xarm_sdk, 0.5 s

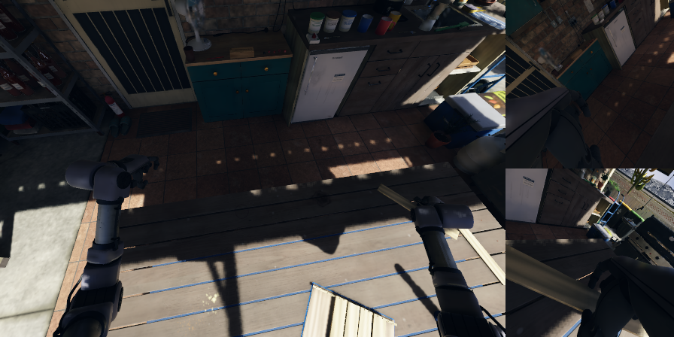R 452 -688 847, 0 0 -100, 61 -79 0, 21, tips 15 22 109, 23 70 109, 5 45 63, -12 43 56, -28 40 51. L 545 385 987, 0 0 -100, -98 17 0, 30, tips 16 -16 108, 24 -78 109, 5 -43 74, -11 -40 66, -27 -38 59. Base. Head 0 60. Camera 227 0 1595, 50 0 -87, 0 -100 0
right.set_servo_cartesian([451.9, -687.5, 847.3, -179.9, -0.1, 37.6])
right.set_gripper_position(185)
right.move_thumb(14.6, 21.9, 108.6)
right.move_index(23.0, 70.5, 109.4)
right.move_middle(5.0, 45.1, 62.5)
right.move_ring(-11.8, 42.7, 55.8)
right.move_little(-27.7, 39.9, 51.1)
left.set_servo_cartesian([544.8, 384.8, 987.3, 179.8, 0.1, -100.0])
left.set_gripper_position(266)
left.move_thumb(15.6, -15.5, 108.3)
left.move_index(23.7, -77.7, 109.5)
left.move_middle(5.0, -43.5, 74.2)
left.move_ring(-11.3, -40.3, 66.1)
left.move_little(-27.1, -38.0, 59.2)
base.move(0.0, 0.0, 0.0)
head.move(-0.1, 60.0)

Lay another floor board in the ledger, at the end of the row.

right.set_servo_cartesian([457.3, -669.9, 855.5, -179.8, -0.2, 41.2])
right.set_gripper_position(55)
right.move_thumb(17.4, 43.4, 101.1)
right.move_index(21.6, 52.0, 100.6)
right.move_middle(5.0, 45.1, 62.4)
right.move_ring(-11.6, 42.4, 55.9)
right.move_little(-27.4, 39.5, 51.2)
left.set_servo_cartesian([544.8, 385.5, 987.5, 179.8, 0.1, -100.0])
left.set_gripper_position(270)
left.move_thumb(15.5, -15.5, 108.3)
left.move_index(23.3, -77.8, 109.4)
left.move_middle(5.0, -43.2, 73.5)
left.move_ring(-11.4, -40.3, 66.2)
left.move_little(-27.4, -38.0, 59.3)
base.move(-0.2, 0.0, 0.0)
